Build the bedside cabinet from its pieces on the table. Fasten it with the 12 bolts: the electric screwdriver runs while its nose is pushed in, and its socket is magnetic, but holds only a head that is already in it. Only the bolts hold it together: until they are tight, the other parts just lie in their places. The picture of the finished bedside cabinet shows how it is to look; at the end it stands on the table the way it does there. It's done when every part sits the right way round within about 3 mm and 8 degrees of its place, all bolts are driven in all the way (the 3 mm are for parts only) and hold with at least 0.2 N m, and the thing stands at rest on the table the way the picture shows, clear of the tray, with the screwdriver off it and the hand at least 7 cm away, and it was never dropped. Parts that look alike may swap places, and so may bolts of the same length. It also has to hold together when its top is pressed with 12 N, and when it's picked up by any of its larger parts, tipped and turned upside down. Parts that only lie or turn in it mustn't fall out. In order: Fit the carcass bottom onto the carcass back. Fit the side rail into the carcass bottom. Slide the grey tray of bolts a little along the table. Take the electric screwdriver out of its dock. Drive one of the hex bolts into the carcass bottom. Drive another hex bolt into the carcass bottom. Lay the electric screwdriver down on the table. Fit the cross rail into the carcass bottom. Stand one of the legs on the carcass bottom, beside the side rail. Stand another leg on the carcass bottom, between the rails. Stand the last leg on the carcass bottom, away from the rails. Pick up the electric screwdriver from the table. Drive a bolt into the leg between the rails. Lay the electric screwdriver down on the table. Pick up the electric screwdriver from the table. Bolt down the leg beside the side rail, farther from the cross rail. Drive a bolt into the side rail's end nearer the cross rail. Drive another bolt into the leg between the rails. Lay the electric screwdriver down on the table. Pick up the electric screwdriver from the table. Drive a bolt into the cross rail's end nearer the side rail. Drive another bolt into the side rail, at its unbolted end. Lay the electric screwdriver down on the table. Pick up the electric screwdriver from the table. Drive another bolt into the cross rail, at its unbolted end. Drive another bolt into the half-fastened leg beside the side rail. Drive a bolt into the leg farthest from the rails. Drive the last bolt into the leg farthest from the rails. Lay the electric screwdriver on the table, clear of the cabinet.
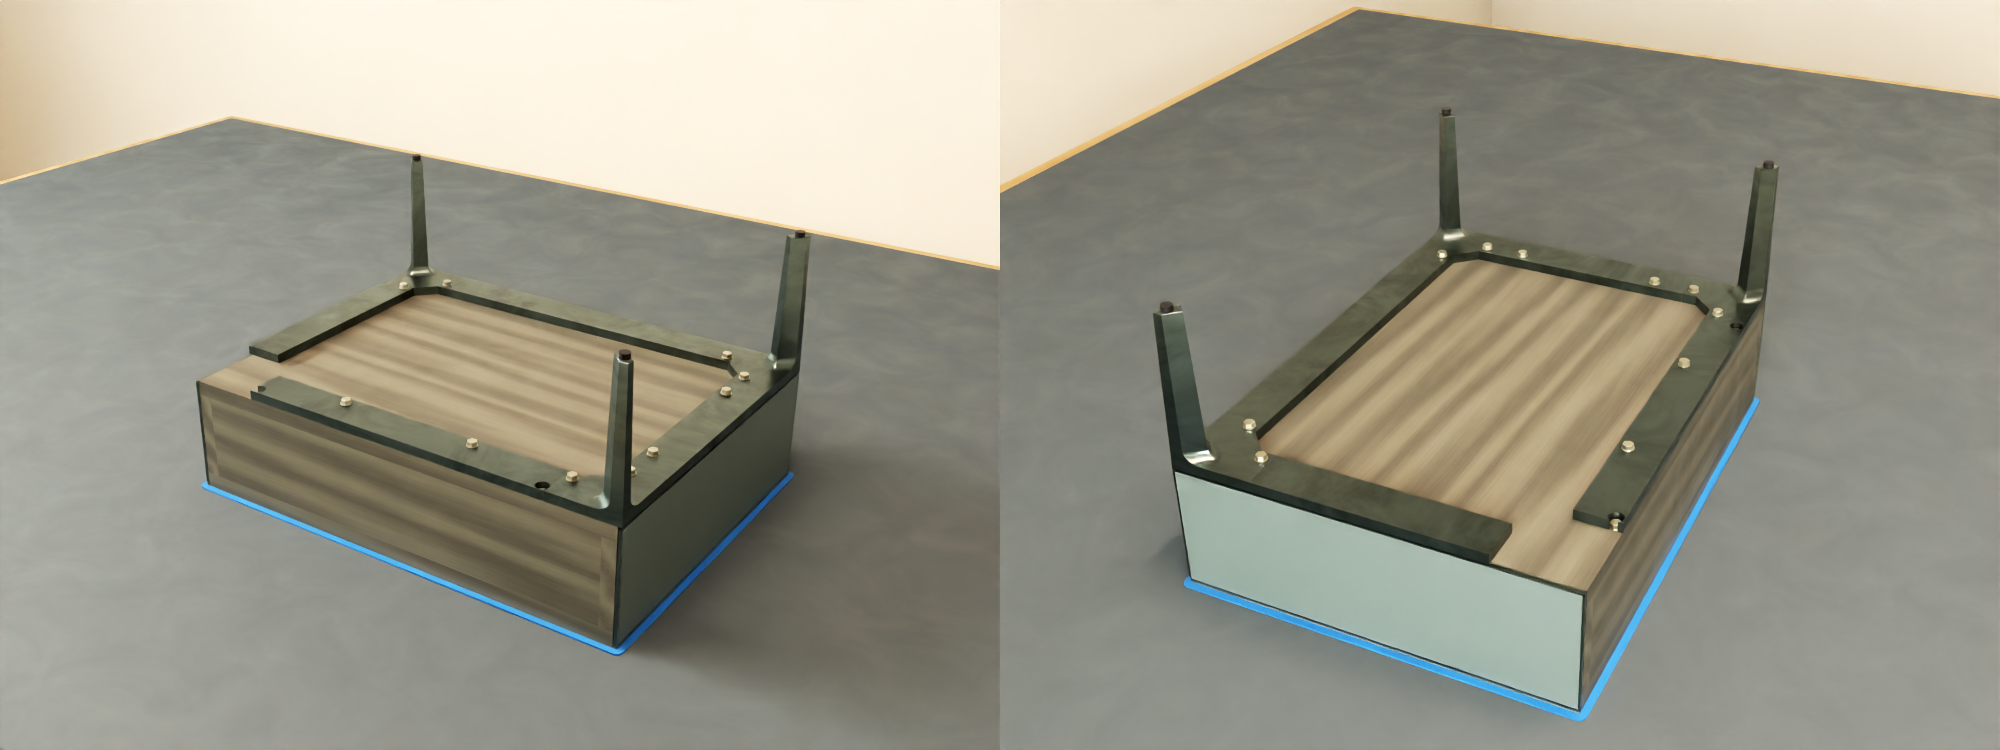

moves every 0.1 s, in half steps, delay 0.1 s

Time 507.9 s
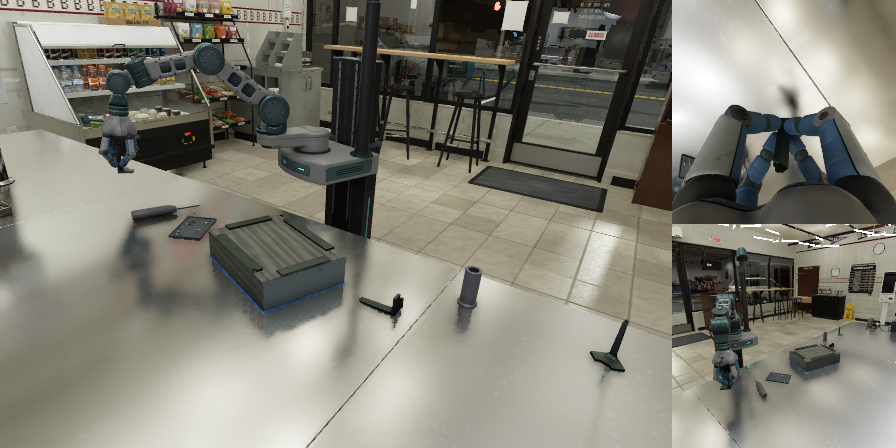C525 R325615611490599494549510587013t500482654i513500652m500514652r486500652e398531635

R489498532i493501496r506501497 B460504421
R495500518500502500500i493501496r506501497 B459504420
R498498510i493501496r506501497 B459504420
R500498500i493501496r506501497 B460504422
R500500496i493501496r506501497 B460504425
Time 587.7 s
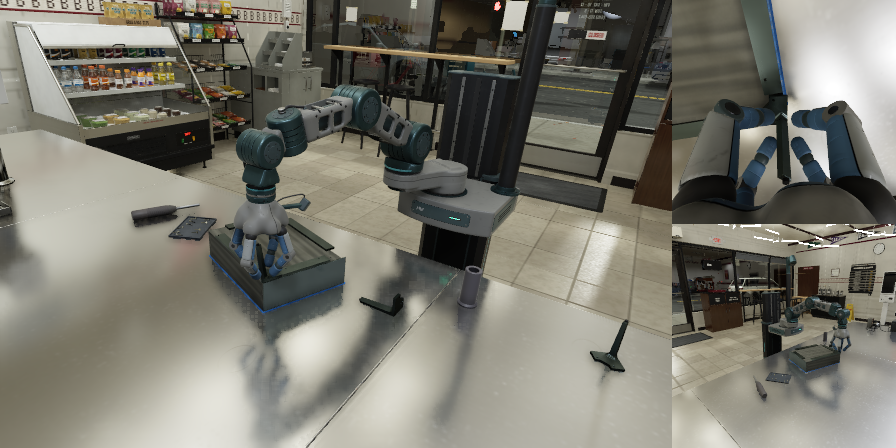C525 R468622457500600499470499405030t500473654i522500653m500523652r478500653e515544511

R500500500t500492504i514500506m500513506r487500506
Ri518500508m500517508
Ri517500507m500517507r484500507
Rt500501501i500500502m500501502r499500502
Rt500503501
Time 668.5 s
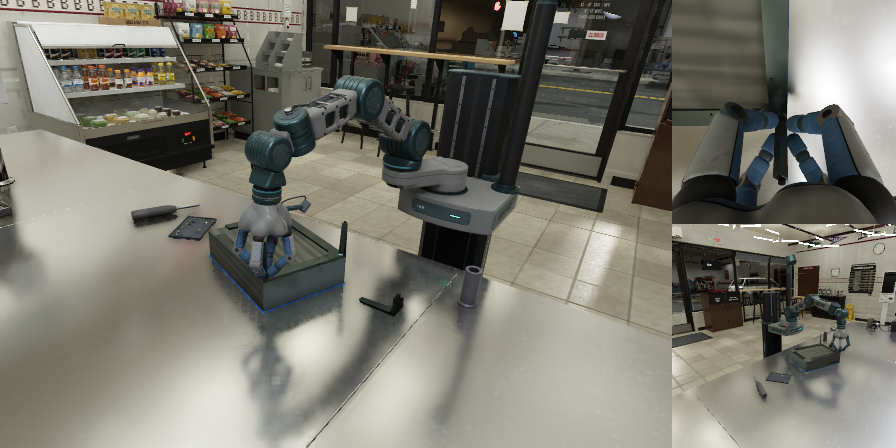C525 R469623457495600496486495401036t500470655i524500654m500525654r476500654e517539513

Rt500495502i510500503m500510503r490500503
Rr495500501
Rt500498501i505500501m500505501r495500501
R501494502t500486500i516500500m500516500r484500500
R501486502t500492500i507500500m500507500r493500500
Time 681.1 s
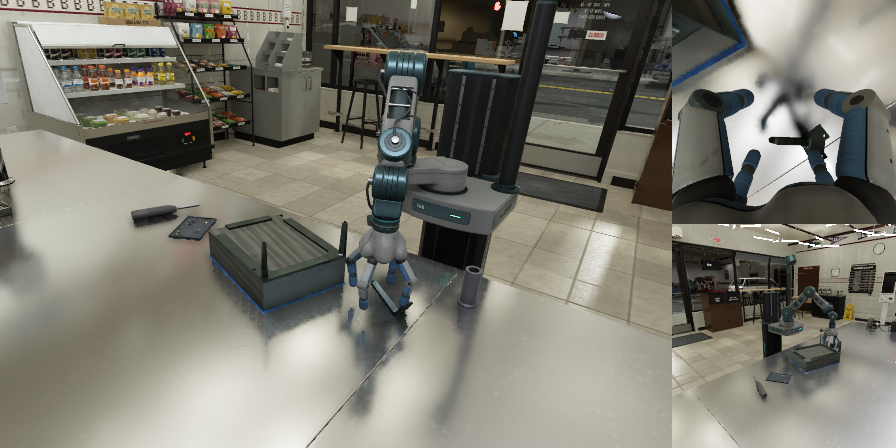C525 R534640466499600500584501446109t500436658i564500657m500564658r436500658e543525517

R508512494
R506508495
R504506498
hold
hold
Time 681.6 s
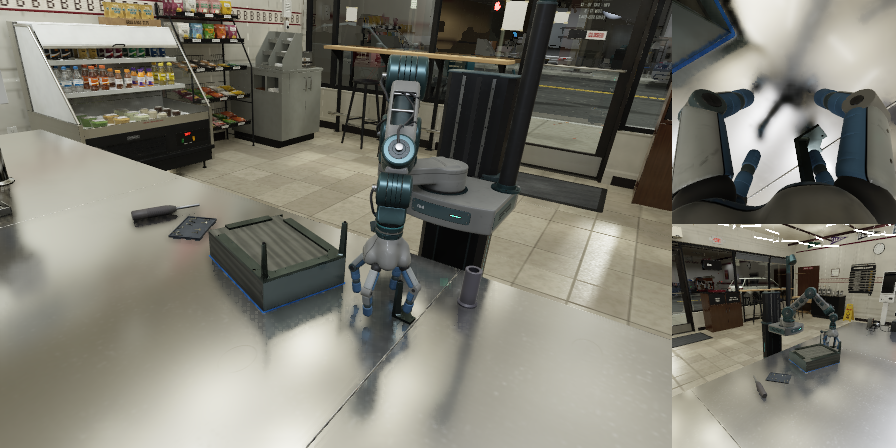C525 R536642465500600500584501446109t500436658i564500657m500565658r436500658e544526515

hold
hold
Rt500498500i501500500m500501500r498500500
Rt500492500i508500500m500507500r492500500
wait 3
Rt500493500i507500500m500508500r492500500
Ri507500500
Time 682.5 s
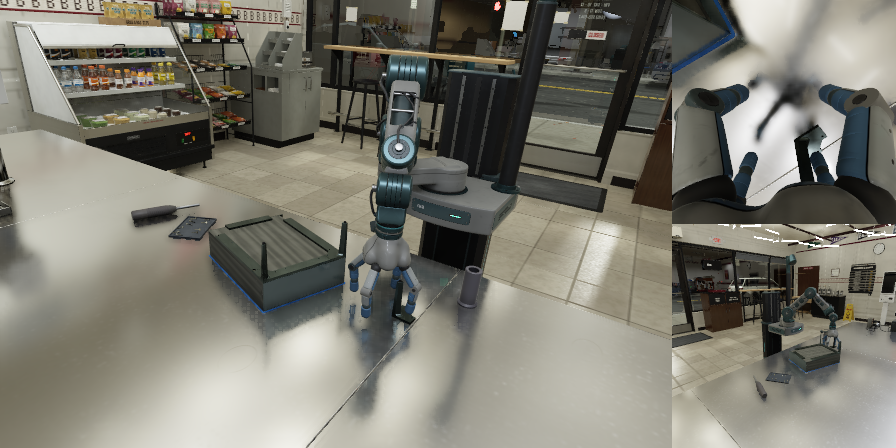C525 R536642465500600500584501446124t500428658i572500658m500571658r428500658e544526516

hold
Rt500500499i499500500m500500499r500500499
R504496498t500511500i488500500m500489500r511500500
R506492495t500507500i495500500m500495500r505500500
R516486488i493500501m500494501r507500501
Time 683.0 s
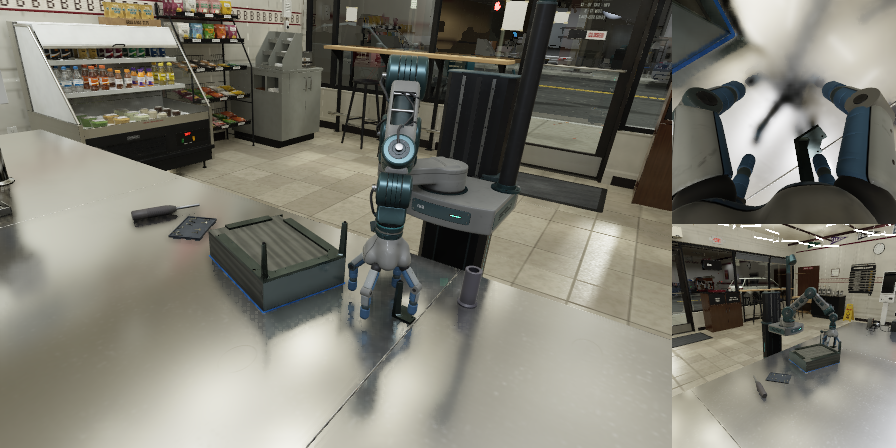C525 R536642465500600500584501446125t500428658i572500658m500572658r427500658e544526516

R524480481500504500500t500509500i485500500m500485500r515500500
R531474478500514500500t500512500i481500500m500480500r520500500
R531472478500524500500t500516499i477500498m500477498r523500498
R526474480500536500500t500498499i505500499m500505499r495500499
R517480485500548500500t500494500
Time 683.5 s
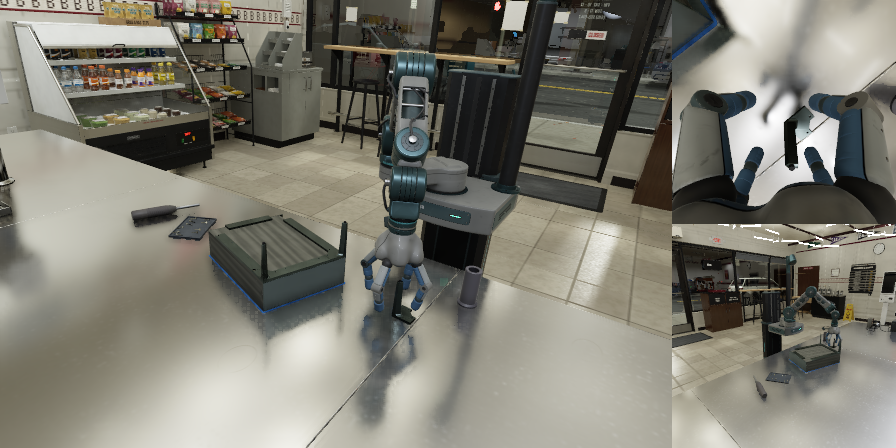C525 R543636460499600500576501436088t500444657i550500657m500551657r449500657e549523514

R509484491499554498500m500513500r487500500
R503486496499556498500
R500488500500552500500
R500490500500546500500
R500492500500536500500
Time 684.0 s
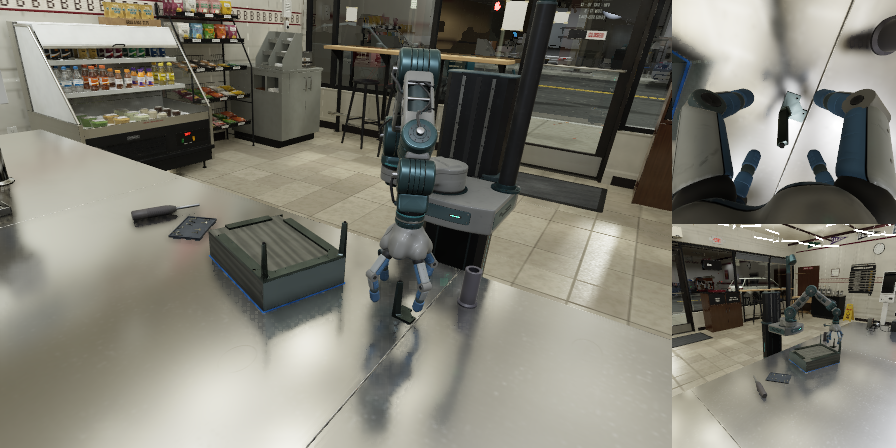C525 R545632458499600500537500407109t500436657i564500657m500564657r436500657e550521515

R500494500502524499500
R501496497502512499500
R501498497500504500500
R500500500
hold
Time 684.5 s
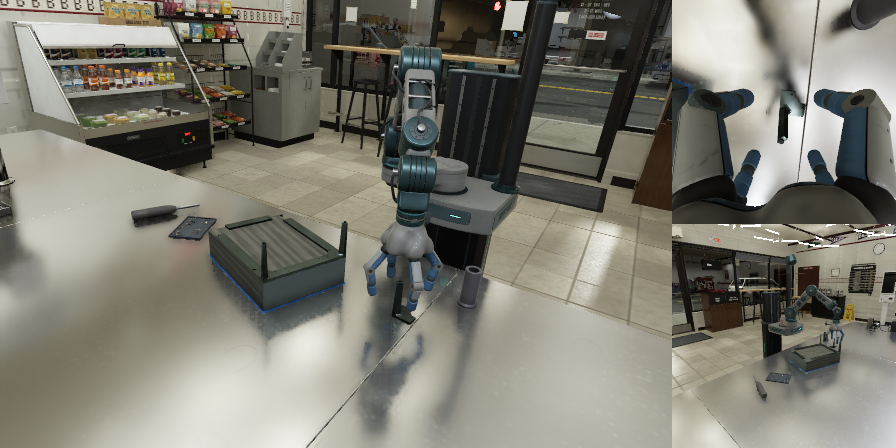C525 R545630457500600500522500402109t500436657i564500657m500564657r436500657e550521514

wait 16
Rt500501500i498500500m500499500r502500500
R498506501500504500500t500512500i487500500m500488500r512500500
R496514500500508500500
R493528499500512500500t500512500i488500500m500488500r512500500
R493542499500512500500t500512500i488500500m500488500r512500500
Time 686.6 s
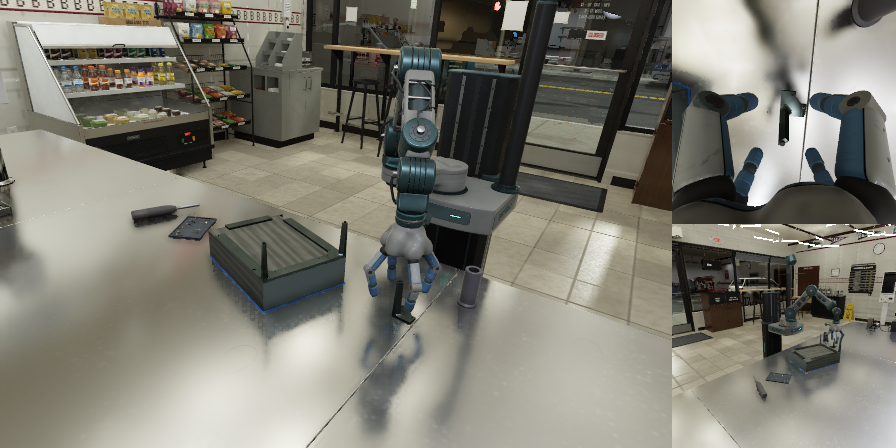C525 R544632458500600500519500402092t500445658i555500657m500556658r444500657e550522514

R495546498500510500500t500512500i488500500m500488500r512500500
R499540498t500512500i488500500m500488500r512500500
R502528499t500512500i488500500m500488500r512500500
R501518502t500505500i490500500m500489500r511500500
R501508502t500506500i495500500m500495500r505500500
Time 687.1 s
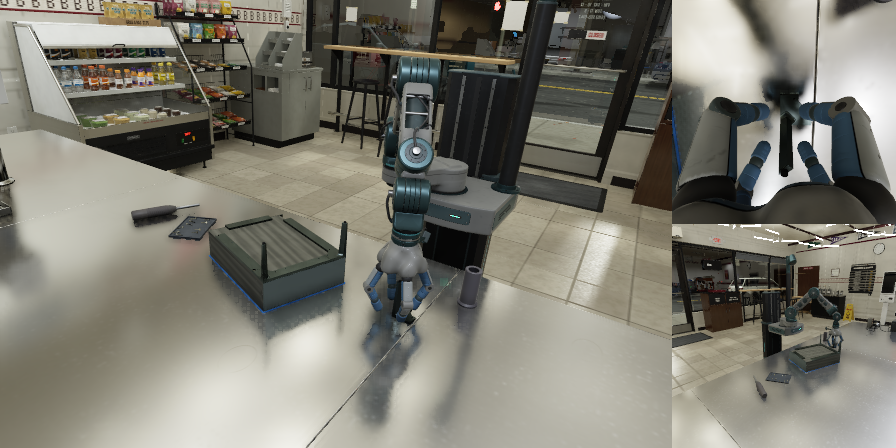C525 R544642457500600501513501401057t500463658i538500657m500540658r461500657e549527508

Rt500501500i499500500r501500500
R500500500t500506498i494500498m500494498r506500498
Rt500509497i487500496m500487496r513500496
Rt500513495i481500493m500481493r519500493
Rt500512496i483500493m500482493r517500493
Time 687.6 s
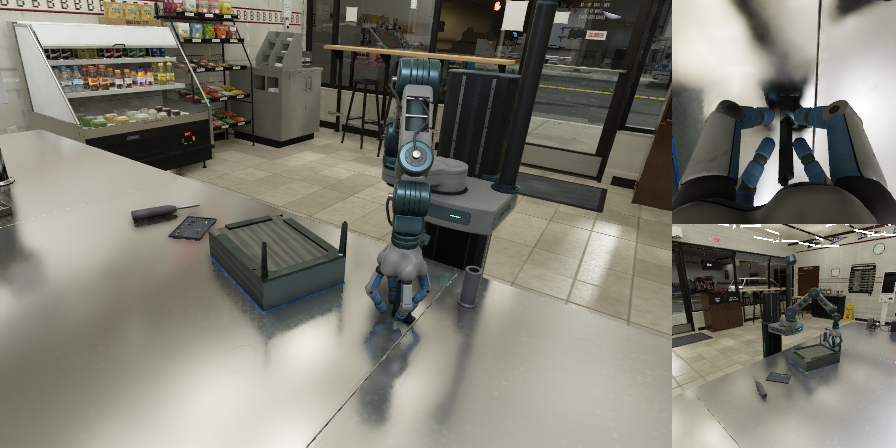C525 R544643457500600500513500401033t500474655i525500655m500526655r474500655e549527508

Rt500509497i487500495m500487495r513500495
Rt500506499m500492497
Rt500504499i491500496m500495498r509500496
Ri491500496m500495498r509500496
hold
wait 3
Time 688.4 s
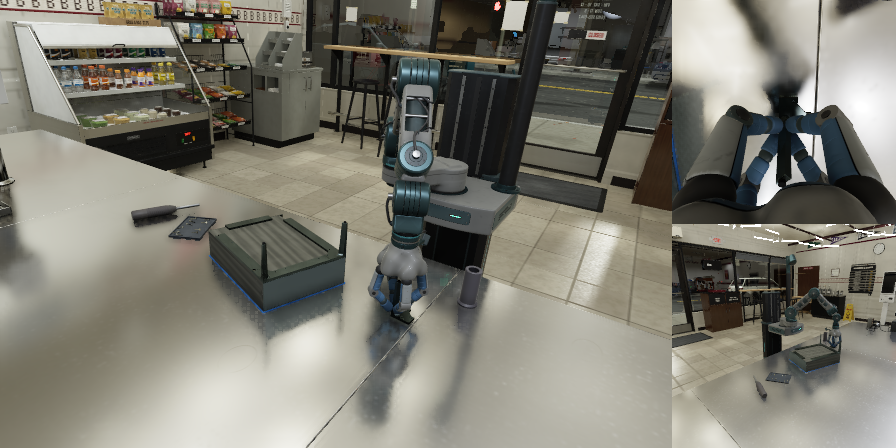C525 R544643457500600500513500401009t500485652i516500652m500513651r483500652e549527508

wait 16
R500494500
R500486500
R495474503500502500500
R487460506500504500500m500495497
R479446511500510500500
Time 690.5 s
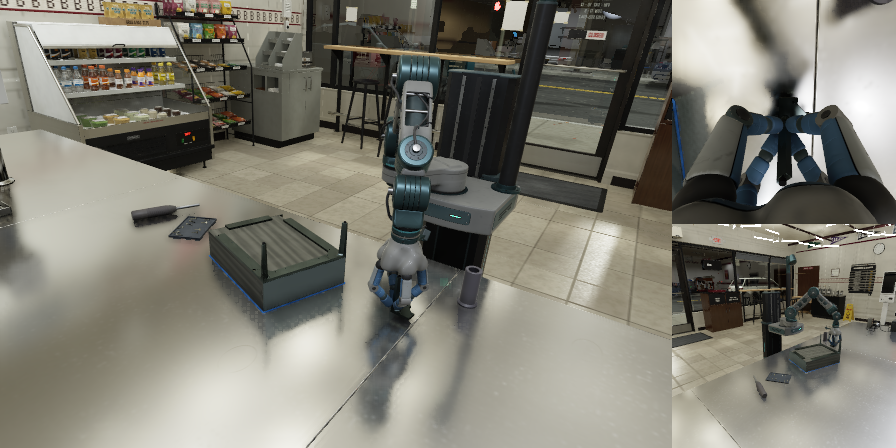C525 R543638458500600500511500401009t500485652i516500653m500513651r483500652e548524511

R469434513500514500500
R460430518500518500500t500502500
R452428520500522500500r509501496
R447430524502524499500i491501495e478480551
R447430528502526499500r509501496
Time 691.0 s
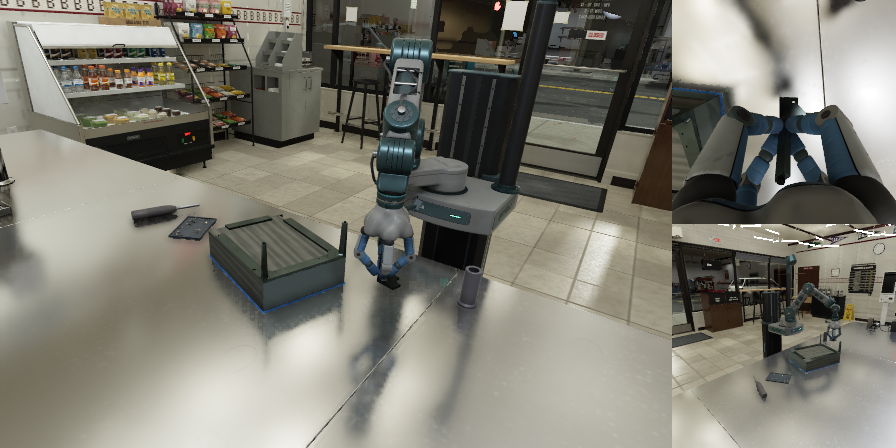C525 R532620463500600500493500400009t500485653i516500653m500513651r483500653e544516523

R444432535500528500500r509501495
R440436537500528500500i490501495r509501495
R437440540502528499500i491501495r509501495
R435444541502530499500i491501495r509501495
R439448544500532500500i491501495r509501495
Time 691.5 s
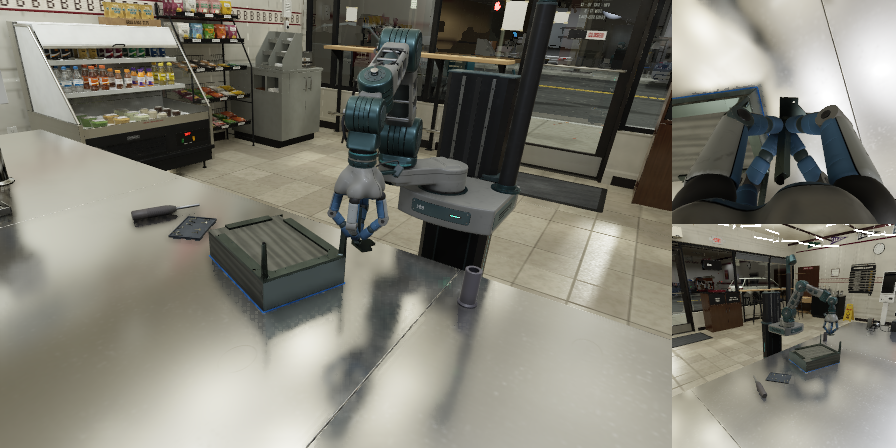C525 R516603473500600500467500405009t500485653i516500653m500513651r484500653e540512536

R442456549501532502500i491501495r509501495
R442460554501534502500i491501495r509501495
R441462556502536499500i491501495r509501495
R440464559502536499500i491501495r509501495
R439470562500536500500i491501495r509501495
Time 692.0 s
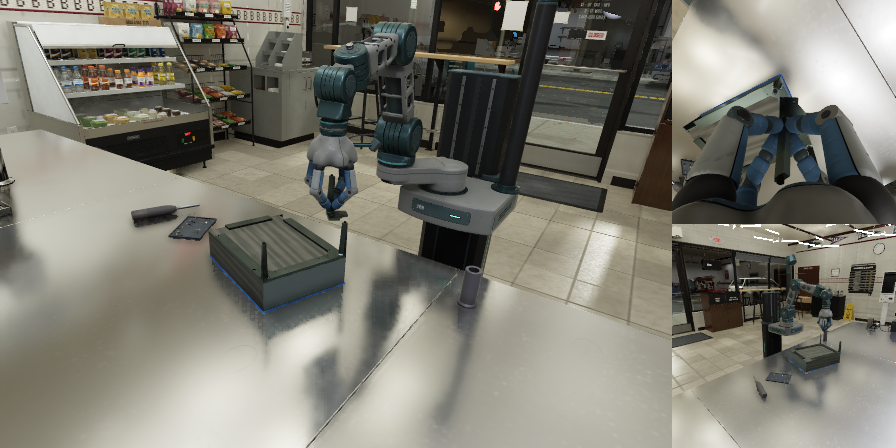C525 R501592486500600500442500419009t500485653i516500653m500513651r484500653e538509545

R443480566500538500500t500502498i491501495r509501495
R443490571500538500500i491501495r509501495
R445496574501538502500t500502499i491501496r509501496
R447502578501538502500i491501495r509501495
R451510582502538499500i491501495r509501495e485500541
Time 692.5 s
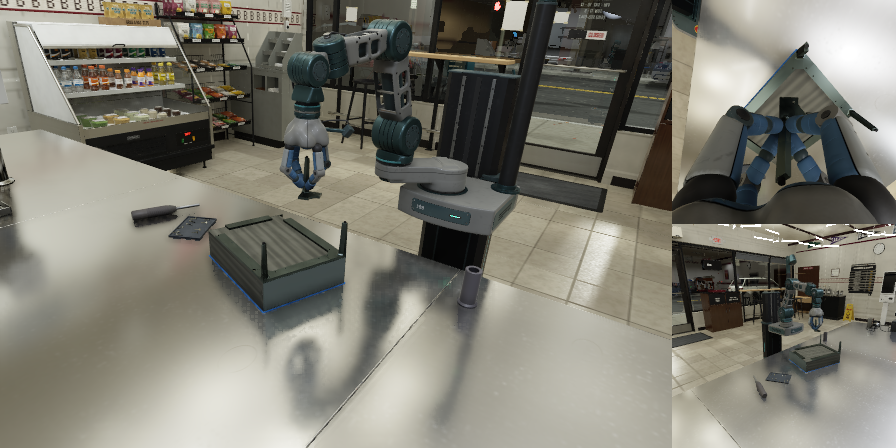C525 R485589508500600500415500447009t500485653i516500653m500513651r484500653e535508557

R454522583502538499500i490501495m500495498r509501495
R456530582500538500500i490501496r509501496
R459534579500538500500i491501496r509501496
R461538575500536500500i490501495r509501495
R468542574501534502500i490501495r509501495
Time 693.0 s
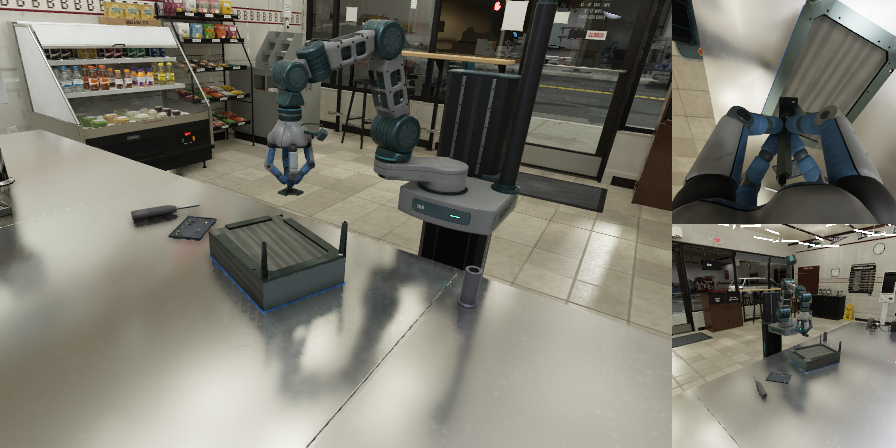C525 R474597529501600500402501479009t500485653i516500653m500513652r483500653e531508566

R477548570501532502500i490501495r509501495
R480554563500532500500i490501494r509501495
R480558559500528500500i490501494r509501495
R479560553501524502500i490501494r509501495
R486552545501518502500i491501495r509501495
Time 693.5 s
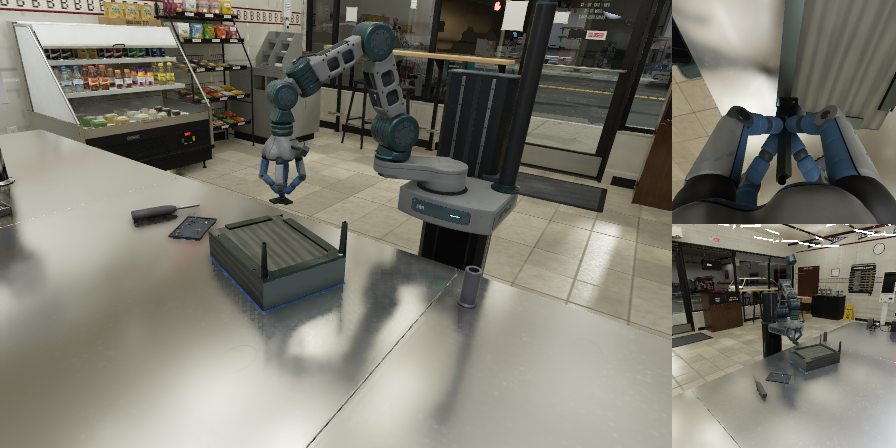C525 R468612546501600501400501507009t500485653i516500653m500513652r483500653e525510571

R492542533500514500500i491501495r509501495
R495532522i490501495r509501495
R498520510499504503500i490501495r509501495
R503510501i490501495r509501495
R502502499500500500500i490501495r509501495
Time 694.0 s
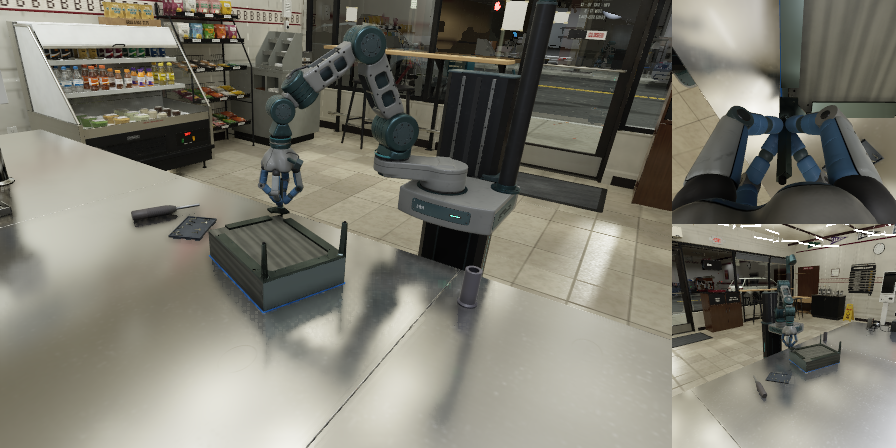C525 R467620552500600500401500514009t500485653i516500653m500513652r484500653e521512572

Ri490501495r509501495
Ri490501494r509501495
Ri490501494r509501495
Ri490502494r509502495
Ri490502495r509502495
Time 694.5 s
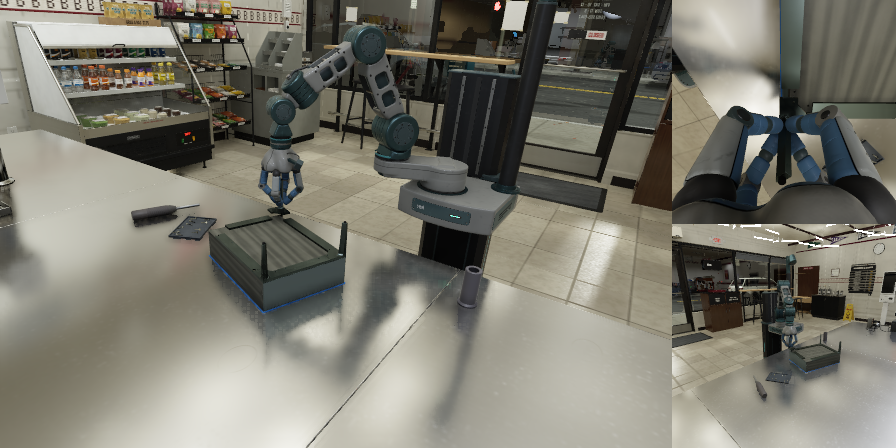C525 R467620551500600500401500514009t500485653i516500653m500513652r483500653e521512572

Ri490502495r509502495
Ri490502495r509502495
Ri490502495r509502496
Ri490502495r509502496
Ri490502495r509502496
Ri490502495r509502495
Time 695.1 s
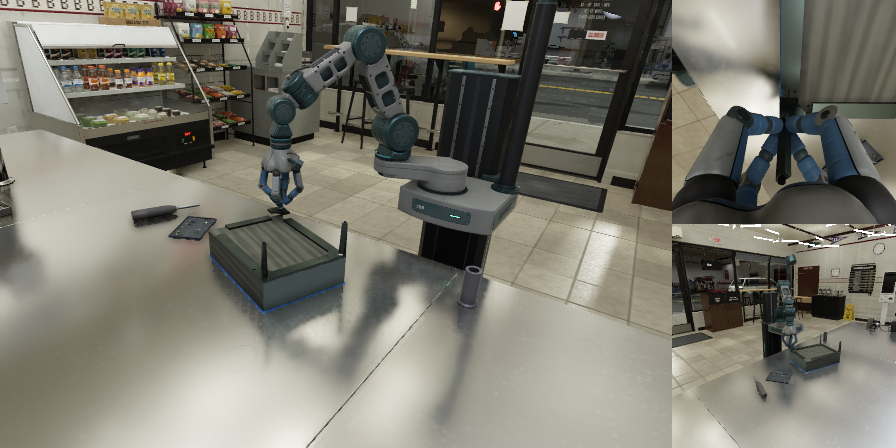C525 R467620551500600500401500514009t500485653i516500653m500513652r483500653e521512572

Ri490502495r509502495
Ri490502495r509502495
Ri490502494r509502495
Ri490502494r509502495
Ri490502494r509502495
Ri490502495r509502495
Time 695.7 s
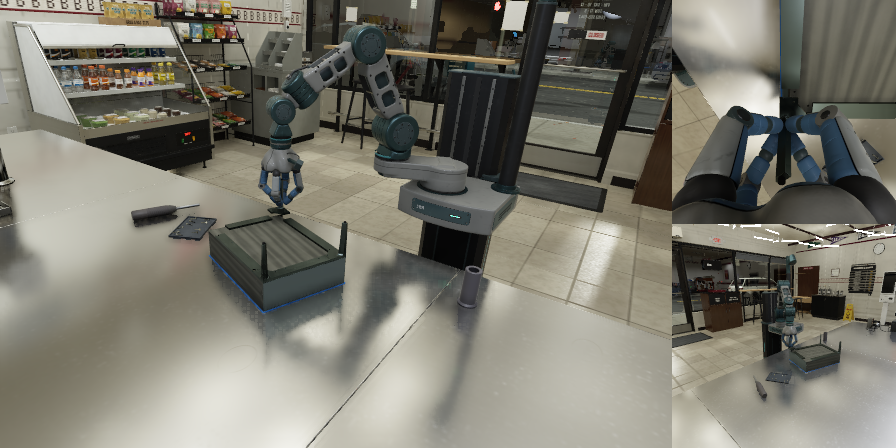C525 R467620551500600500401500514009t500485653i516500653m500513652r484500653e521512572

Ri490502495r509502495
Ri490502495r509502495
Ri490502494r509502495
Ri490502494r509502495
Ri490502494r509502495
Ri490502495r509502495
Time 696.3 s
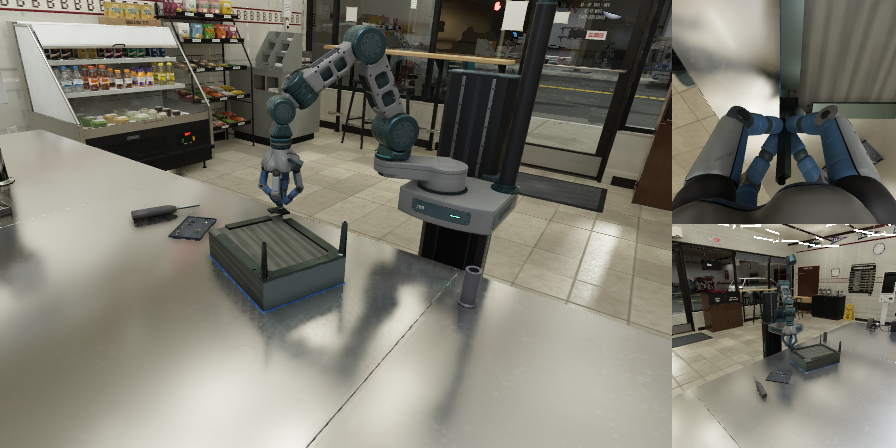C525 R467620551500600500401500514009t500485653i516500653m500513652r484500653e521512572

Ri490502495r509502495
Ri490502495m501495497r509502495
Ri490502495m501495497r509502495
Ri490502495m501495497r509502495
R502500499i490502494m501495497r509502495
R501504497i490502494m501495497r509502495
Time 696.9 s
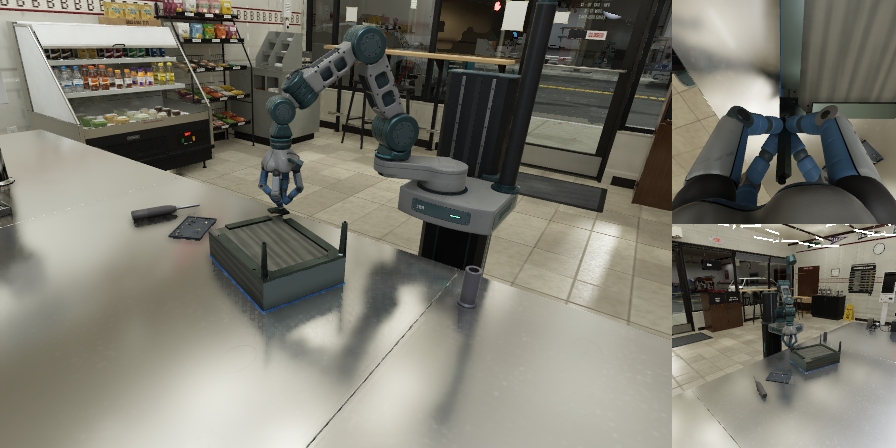C525 R467620551500600500401500514009t500485653i516500653m500513651r484500653e521512572

R502508495497498499500i490502494m501495497r509502495
R504510494496496497500i490502495m501495497r509502495
R504512494496496496500i490502495m501495497r509502495
R501512493i490502495m501495497r509502495
R500508496i490502495r509502496
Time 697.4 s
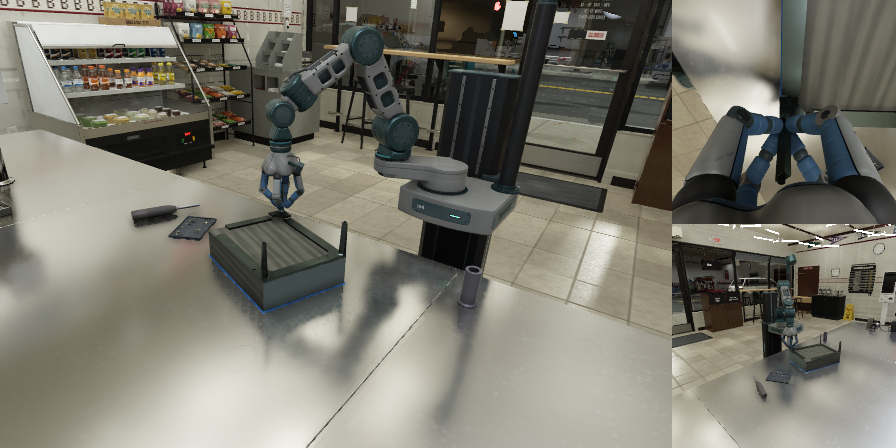C525 R468622550503600498401503512009t500485653i516500653m500513651r484500653e520513572

Ri490502495r509502496
Ri490502494m501495497r509502495
Ri490502495r509502495
Ri490502495r509502495
Ri490502495m501496498r509502495
R500500500i490502495m501496498r509502495
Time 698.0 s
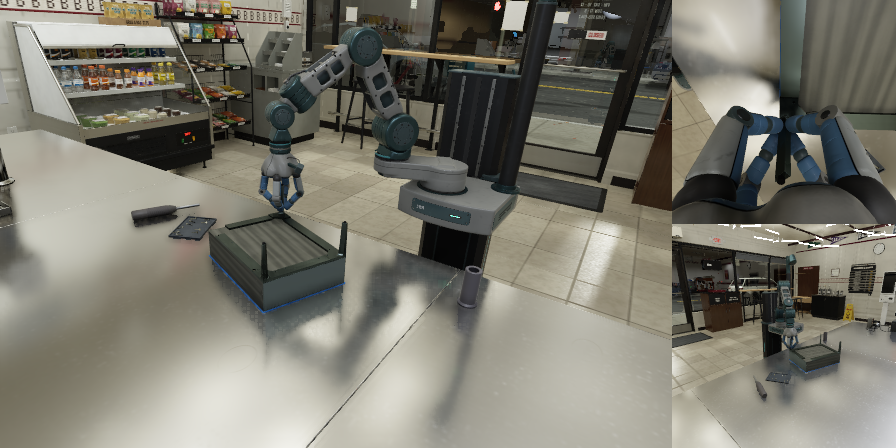C525 R468623549503600498401503512009t500485653i516500653m500513651r484500653e519513571

Ri490502494m501496497r509502495
Ri490502494m501495497r509502495
Ri490502494m501495497r509502495
Ri490502495m501495498r509502495
Ri490502495m501496498r509502495
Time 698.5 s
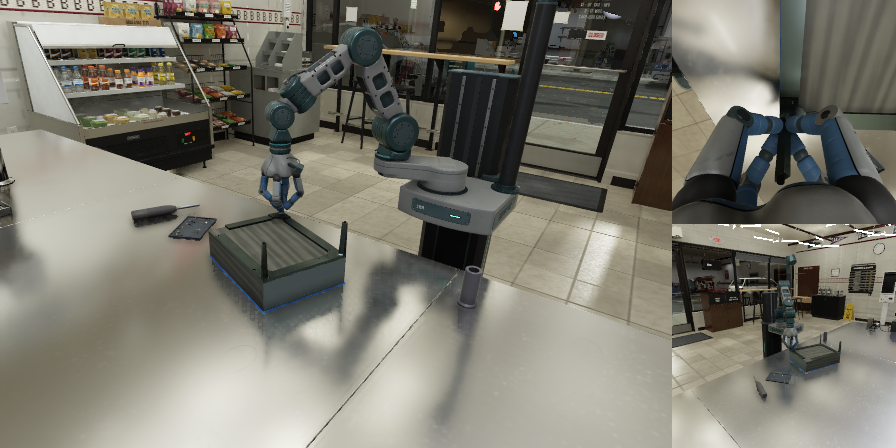C525 R468623549503600498401503512009t500485653i516500653m500513651r484500653e519513571

Ri490502495m501495498r509502495
Ri490502494m501495497r509502495
Ri490502494m501495497r509502495
Ri490502494m501495497r509502495
Ri490502495m501496498r509502495
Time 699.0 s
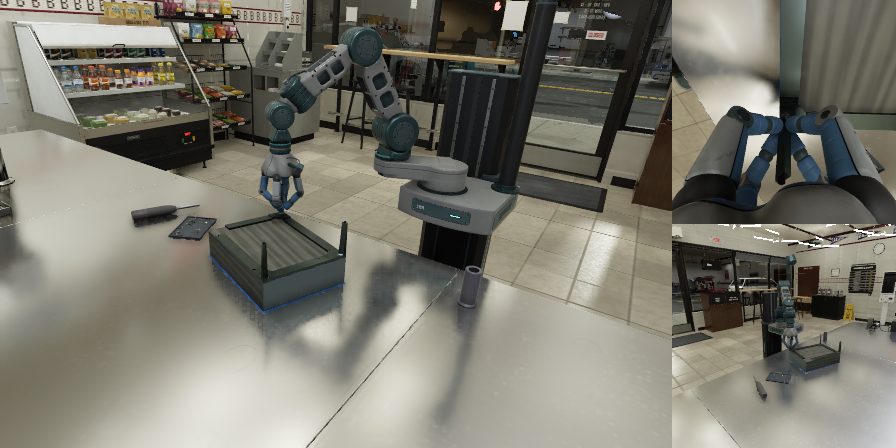C525 R468623549503600498401503512009t500485653i516500653m500513651r484500653e519513571

Ri490502495m501496498r509502495
Ri490502495m501496498r509503495
Ri490503495m501495497r509503495
Ri490503495m501495497r509503495
Ri490503494m501495497r509503495
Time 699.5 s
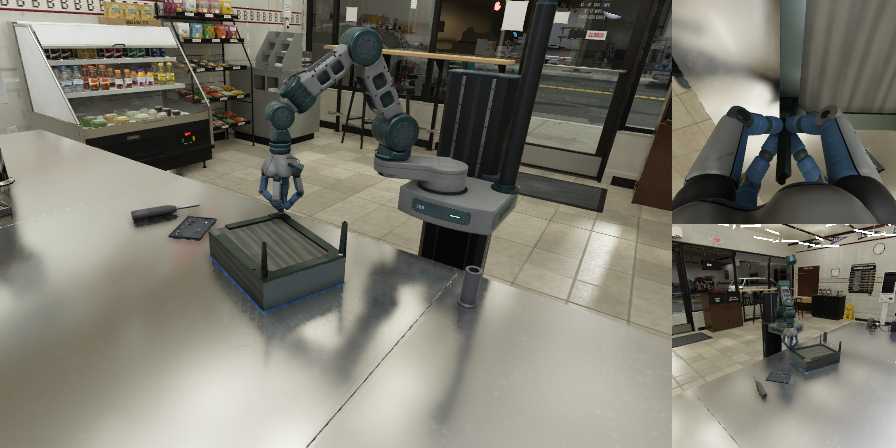C525 R468623549503600498401503512009t500485653i516500653m500513651r484500653e519513571

Ri490503494m501496497r509503495
Ri490503495m501496498r509503495
Ri490503495m501496498r509503495
Ri490503495m501496498r509503495
Ri490503495m501495498r509503495
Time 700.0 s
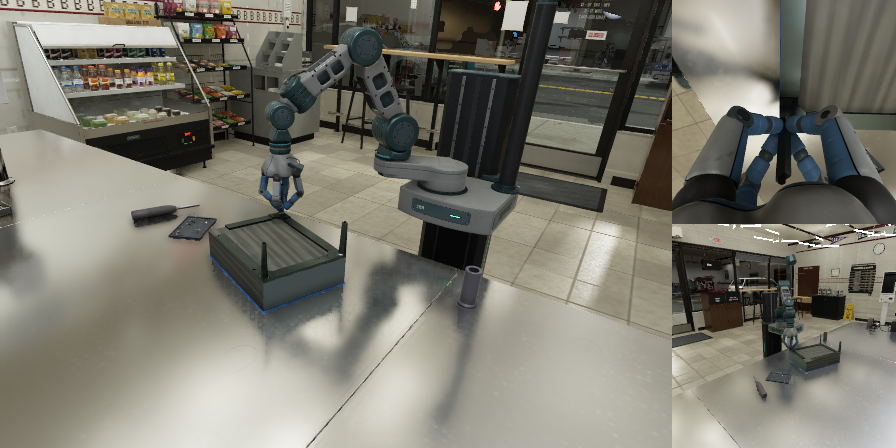C525 R468623549503600498401503512009t500485653i516500653m500513651r484500653e519513571

Ri490503495m501495498r509503495
Ri490503494m501495497r509503495
Ri490503494m501495497r509503495
Ri490503494m501496497r509503495
Ri490503495m501496498r509503495
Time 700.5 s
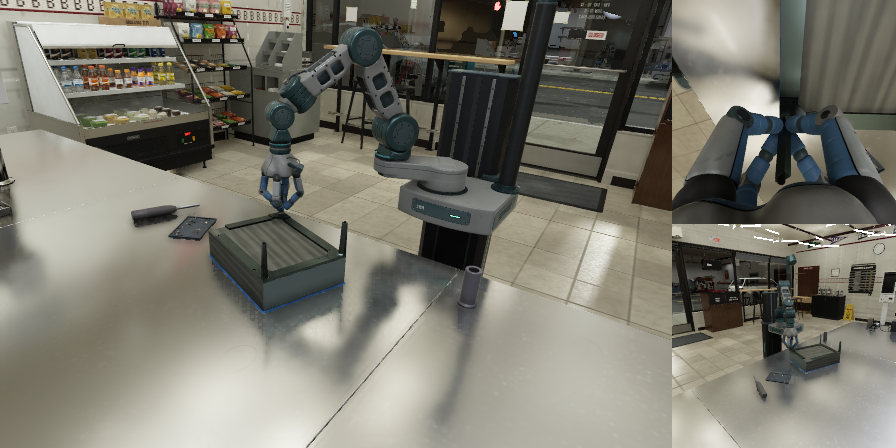C525 R468623549503600498401503512009t500485653i516500653m500513651r484500653e519513571

Ri490503495m501496498r509503495
Ri490503495m501496498r509503495
Ri490503495m501495498r509503495
Ri490503494m501495497r509503495
R499498498i490503494m501495497r509503495
R498498496502500499500i490503494m501495497r509503495
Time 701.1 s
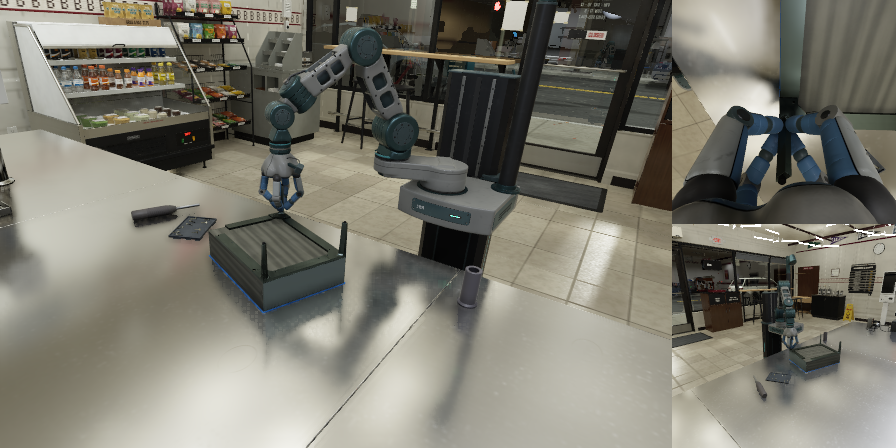C525 R468623549503600498401503512009t500485653i516500653m500513651r484500653e519513571

R498500496i490503495m501496498r509503495
R498500496i490503495m501496498r509503495
R497500499i490503495m501496498r509503495
Ri490503495m501496498r509503495
R499502498i490503495m501496498r509503496
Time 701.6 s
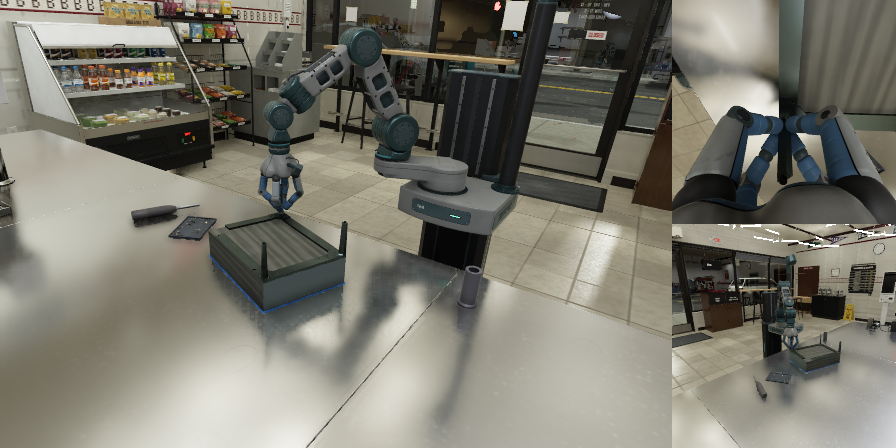C525 R467623549503600499401503512009t500485653i516500653m500513651r483500653e518513570

Ri490503494m501495497r509503495
R499502498i490503494m501495497r509503495
R499504498i490503495m501495498r509503495
Ri491503495m501496498r509503495
R500502500i491503495m501496498r510503495
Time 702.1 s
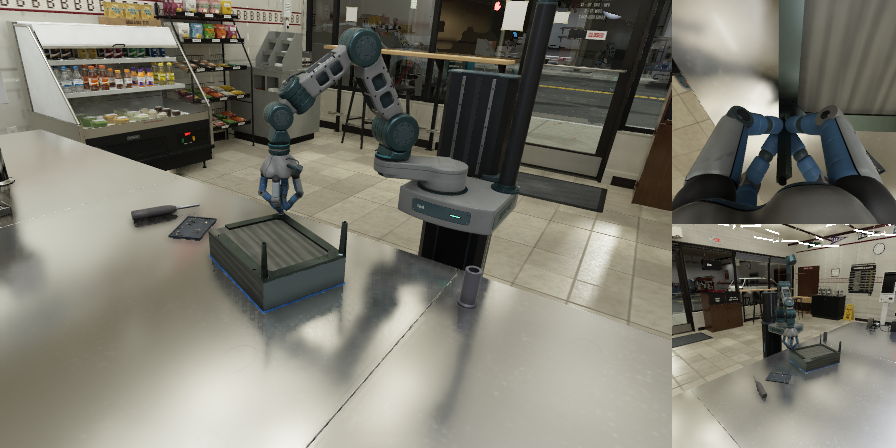C525 R467624549503600499401503512009t500485653i516500653m500513651r483500653e518513570

Ri491503495m501496497r510503495
R500504500i491503495m501496497r510503495
Ri491503495m501496497r509503495
Ri491503495m501496498r509503495
Ri491503495m501496498r510503495
Ri491503495m501496498r509503495
Ri491503495m501496498r509503495
Ri491503495m501496498r509503495
Ri491503495m501496498r510503495
Ri491503495m501496498r510503495
Ri491503495m501496498r510503495
Ri491503495m501496498r509503495
Ri491503495m501496498r509503495
Ri491503495m501496498r510503495
Ri491503495m501496498r510503495
Ri491503495m501496498r510503495
Ri491503495m501496498r509503495
Ri491503495m501496498r509503495
Ri491503495r510503495
Ri491503495r510503495
Ri491503495r510503495
Ri491503495r509503495
Ri491503495r509503495
Ri491503495r510503495
Ri491503495r510503495
Ri491503495r509503495
Ri491503495r509503495
Ri491503495r509503495
Ri491503495r510503495
Ri491503495r510503495
Ri491503495r509503495
Ri491503495r509503495
Ri491503495r509503495
Ri491503495r510503495
Ri491503495r510503495
Ri491503495r509503495
Ri491503495r509503495
Ri491503495r509503495
Ri491503495r509503495
Ri491503495r509503495
Ri491503496r509503496
Rt500499500i495503498m500500501r506503498
R499500498t500498501i497503499m500502502r503503499
Rt500499500i498502499m500501500r502502499
Rt500501500i499500500m500499499r501500500
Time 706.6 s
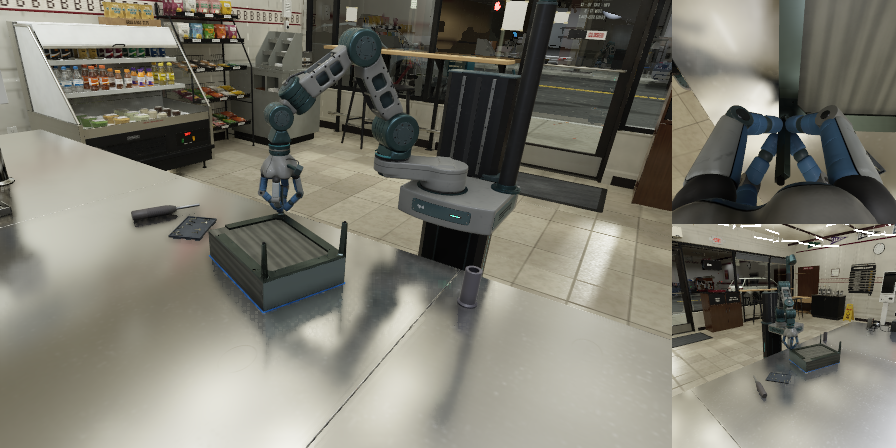C525 R467624549503600499401503512012t500484653i516500653m500514652r482500653e518513570

Rt500499500i502500500m500501499r499500500
Rt500497500i504500500m500503500r497500500
Rt500488501i511500501m500511502r489500501
Rt500482503i518500503m500519504r479500502
Rt500483503i517500503m500519504r484500503
Rt500489503i512500503m500514504
